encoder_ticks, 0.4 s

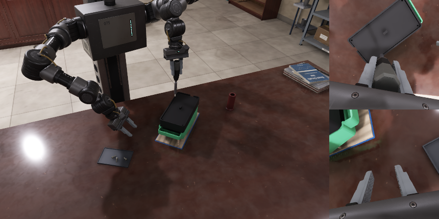R joints 95 38 -123 97 -26 1 -61, 598 -180 64, 28 49 -82, 54 -79 -29, 42. L joints 123 15 -112 98 -67 17 -21, 567 102 288, 22 -7 -97, -26 -96 1, 29. Torso joints 683. Base. Camera 1420 -508 922, -65 41 -64, 54 84 0
3124,2484,651,3156,1757,2061,1351,42,3445,2218,778,3164,1283,2246,1805,29,683,0,0,2048

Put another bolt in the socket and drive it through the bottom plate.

3162,2298,601,2849,1490,2265,1484,42,3446,2292,741,3131,1264,2242,1767,0,683,0,0,2048
